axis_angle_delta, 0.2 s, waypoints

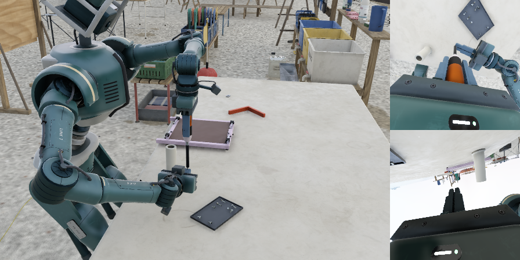R 388 -122 99, 9 97 -23, -100 10 0, 2. L 389 -110 242, 0 0 -100, 1 -100 0, 30. Base. Camera 602 -1196 738, -16 90 -41, 98 17 1

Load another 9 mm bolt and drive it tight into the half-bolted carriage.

right position: 0.0 0.0 0.1; rotation: 1.00 0.00 -0.02 0.1; gripper: 0.0
left position: 0.0 0.0 0.0; rotation: -0.25 0.12 -0.96 0.1; gripper: 0.0
base: 0.0 0.0 0.0
